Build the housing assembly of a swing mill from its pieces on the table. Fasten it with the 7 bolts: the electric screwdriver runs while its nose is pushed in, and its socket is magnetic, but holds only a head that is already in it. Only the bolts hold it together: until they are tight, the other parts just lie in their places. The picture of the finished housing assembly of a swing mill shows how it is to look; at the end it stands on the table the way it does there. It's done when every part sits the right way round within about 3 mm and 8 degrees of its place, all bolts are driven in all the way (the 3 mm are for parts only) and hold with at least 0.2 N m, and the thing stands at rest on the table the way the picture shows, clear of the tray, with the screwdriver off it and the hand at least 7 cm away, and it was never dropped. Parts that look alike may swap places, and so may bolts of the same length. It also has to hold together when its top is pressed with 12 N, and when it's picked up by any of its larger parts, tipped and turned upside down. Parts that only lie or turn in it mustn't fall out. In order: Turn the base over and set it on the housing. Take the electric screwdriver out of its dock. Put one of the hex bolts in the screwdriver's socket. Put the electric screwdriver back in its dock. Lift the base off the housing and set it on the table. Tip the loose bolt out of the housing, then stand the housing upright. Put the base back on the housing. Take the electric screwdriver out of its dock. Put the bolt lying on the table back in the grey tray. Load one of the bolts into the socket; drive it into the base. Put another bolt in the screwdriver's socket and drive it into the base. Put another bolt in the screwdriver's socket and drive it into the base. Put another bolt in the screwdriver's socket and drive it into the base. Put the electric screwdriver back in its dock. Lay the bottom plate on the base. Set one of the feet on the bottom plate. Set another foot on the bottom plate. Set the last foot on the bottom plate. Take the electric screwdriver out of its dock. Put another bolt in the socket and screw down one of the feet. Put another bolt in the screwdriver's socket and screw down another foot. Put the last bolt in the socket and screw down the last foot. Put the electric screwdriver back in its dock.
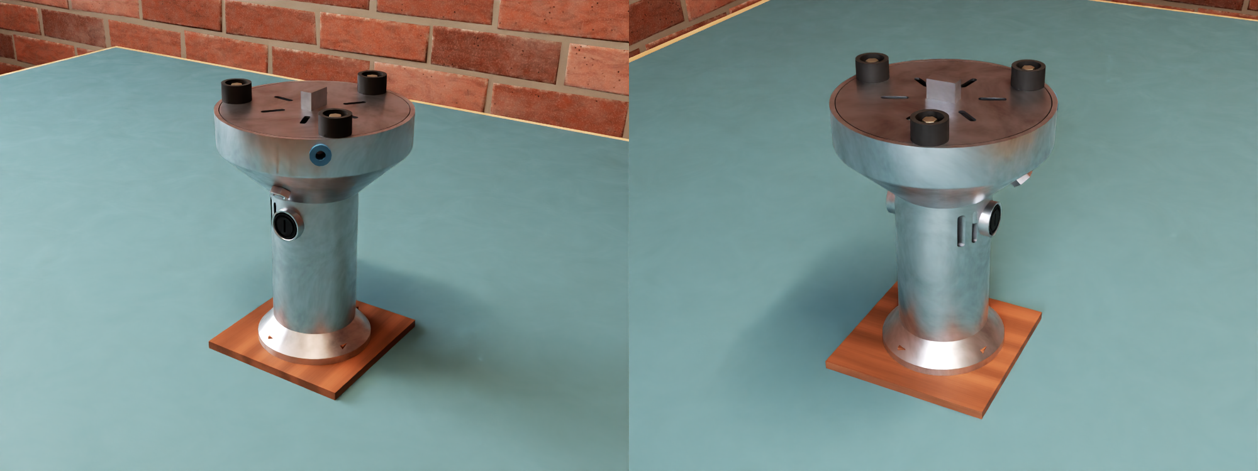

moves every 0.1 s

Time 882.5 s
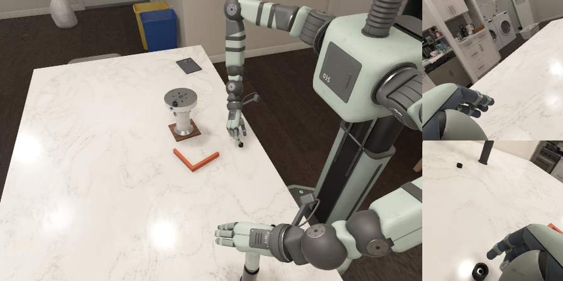C545 R530707460538590480452500412024t513514604i513564606m505537562r492534555e523601520 L516649326487589544598517493081t513509604i518414605m504412605r490412602e608578316

hold
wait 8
R500501499t500501500
R497503495
R496506493t500503500i500497500
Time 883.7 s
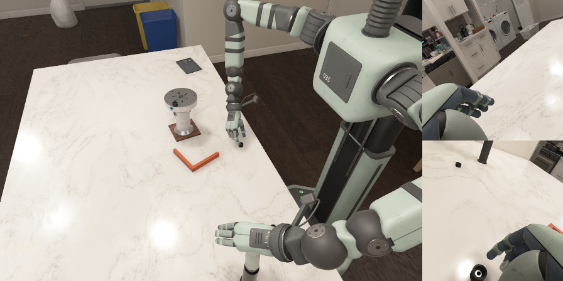C545 R529708459537590479452500412023t513515604i513564606m505537562r492534555e522602519 L516649326487589544598517493081t513509604i518414605m504412605r490412602e608578316

R499510495t500504499i500495499
R501511498t500506499i500494499m500500498r500500498
R501509499t500506499i500494499m500500497
R501505500500500501500t500504500r500500498
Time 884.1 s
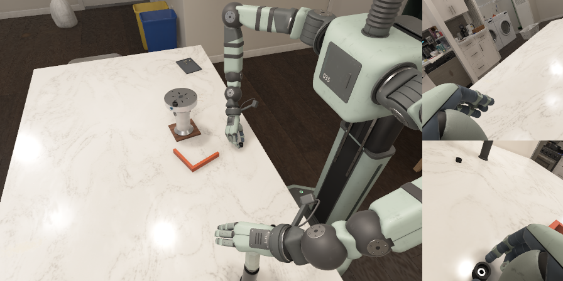C545 R528713458538590480452500412014t513521603i513558605m505536560r492534553e521606517 L516649326487589544598517493081t513509604i518414605m504412605r490412602e608578316

R501502500t500503500i500497500m500500497r500500498
Rt500503500i500497500m500500497r500500498
Rt499497501i499503501m500499503r500500503
Rm500500505
hold
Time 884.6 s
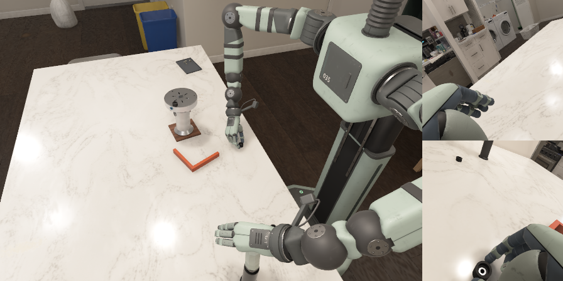C545 R528713458537591480452500412014t513521604i513559605m505536560r492534554e521607516 L516649326487589544598517493081t513509604i518414605m504412605r490412602e608578316

Rt500502500i500496500m500501502r500500501
Rt500506500i500494500
Ri500494500
Rt500505500i501494500
